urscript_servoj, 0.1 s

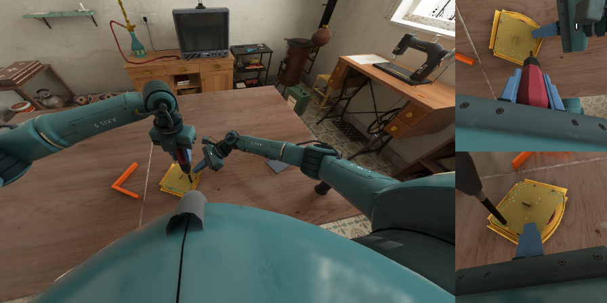R joints 51 18 -77 61 -63 53 -86, 473 49 35, -14 81 -56, 98 17 0, 0. L joints 78 28 -82 104 -99 95 55, 422 72 196, -1 0 -100, -34 -94 0, 33. Torso joints 423. Base. Camera 103 -15 586, 62 -12 -77, -20 -98 0
servoj([0.8900, 0.3076, -1.3391, 1.0580, -1.1036, 0.9186, -1.5095]) # right
rq_move(255) # right
servoj([1.3609, 0.4824, -1.4306, 1.8076, -1.7274, 1.6562, 0.9521]) # left
rq_move(177) # left
set_torso([0.423])
set_base([0.000, 0.000, 0.0000])

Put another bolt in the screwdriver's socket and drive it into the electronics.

servoj([0.8863, 0.3026, -1.3459, 1.0471, -1.1105, 0.9162, -1.5094]) # right
servoj([1.3627, 0.4784, -1.4319, 1.8080, -1.7293, 1.6580, 0.9568]) # left
rq_move(255) # left
